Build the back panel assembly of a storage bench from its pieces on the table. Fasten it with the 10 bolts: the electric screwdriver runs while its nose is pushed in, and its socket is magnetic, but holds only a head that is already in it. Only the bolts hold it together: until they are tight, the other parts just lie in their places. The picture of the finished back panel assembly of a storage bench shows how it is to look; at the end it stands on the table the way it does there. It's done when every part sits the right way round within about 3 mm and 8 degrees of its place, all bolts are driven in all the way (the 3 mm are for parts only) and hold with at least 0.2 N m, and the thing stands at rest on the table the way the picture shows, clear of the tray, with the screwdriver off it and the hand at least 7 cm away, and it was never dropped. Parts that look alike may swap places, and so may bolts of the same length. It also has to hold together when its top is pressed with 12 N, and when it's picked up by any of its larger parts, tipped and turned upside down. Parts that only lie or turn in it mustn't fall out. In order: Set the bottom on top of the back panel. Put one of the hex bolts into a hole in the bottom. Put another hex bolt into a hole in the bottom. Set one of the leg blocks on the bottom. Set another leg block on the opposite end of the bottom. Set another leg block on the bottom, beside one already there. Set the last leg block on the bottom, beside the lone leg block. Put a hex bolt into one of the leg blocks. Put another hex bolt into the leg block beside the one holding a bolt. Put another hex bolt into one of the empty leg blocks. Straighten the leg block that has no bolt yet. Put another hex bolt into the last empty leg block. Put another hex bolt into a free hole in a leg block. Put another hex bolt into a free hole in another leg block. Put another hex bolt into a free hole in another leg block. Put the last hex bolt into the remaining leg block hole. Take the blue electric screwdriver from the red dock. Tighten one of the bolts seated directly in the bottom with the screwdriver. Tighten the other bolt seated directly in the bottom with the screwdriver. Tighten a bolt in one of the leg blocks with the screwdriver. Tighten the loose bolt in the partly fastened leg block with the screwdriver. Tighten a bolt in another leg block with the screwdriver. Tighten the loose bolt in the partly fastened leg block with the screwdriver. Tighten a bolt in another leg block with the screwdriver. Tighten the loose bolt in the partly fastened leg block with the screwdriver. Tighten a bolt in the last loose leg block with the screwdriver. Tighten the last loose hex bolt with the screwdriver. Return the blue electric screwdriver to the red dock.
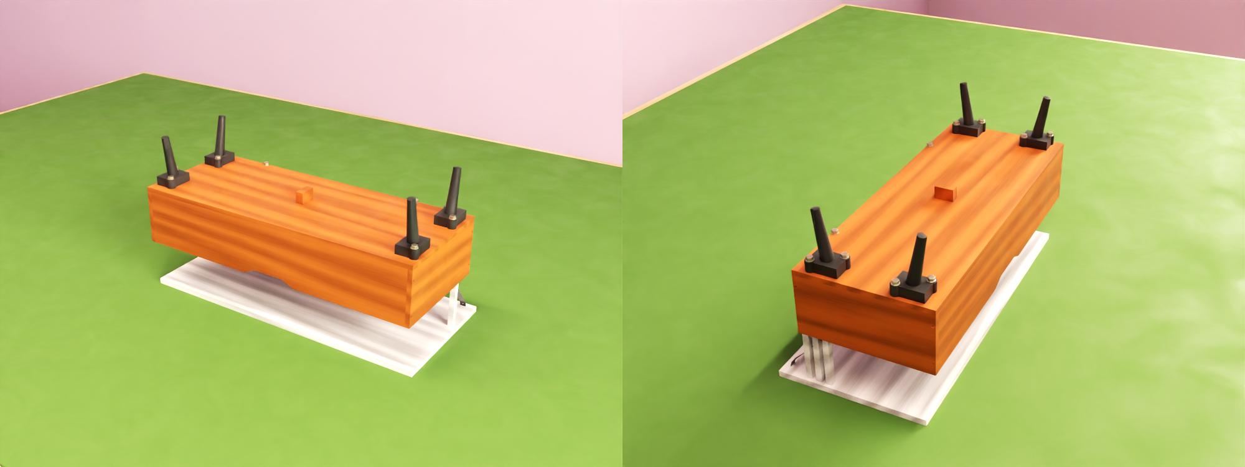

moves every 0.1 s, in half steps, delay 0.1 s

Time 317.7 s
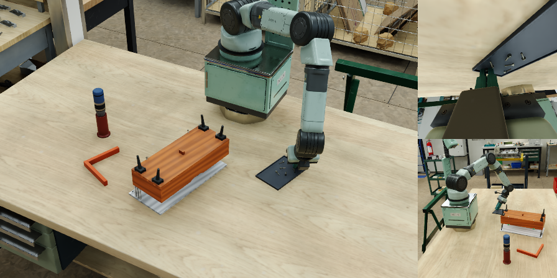C537 R573806622497583556400500495006e575689635

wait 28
R500496500
R497474497
R488452486498498501500
R471440464490494499500e492452514
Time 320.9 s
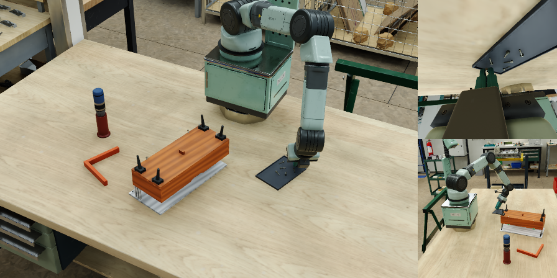C537 R573802622497583555400500494006e575687635

R457440448482490499500
R446444436476486497500
R436448433471482498500
R430452435470482497500
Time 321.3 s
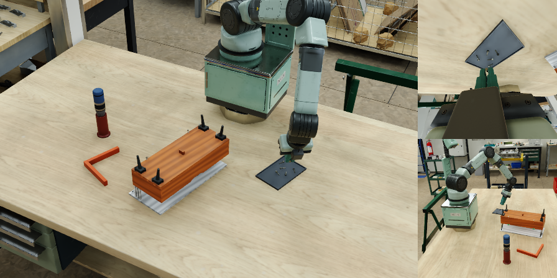C537 R563790610494590542401500486006e571676638

R427454437468482495500
R427456438469482493500
R426458440469482493500
R420462441469482491500
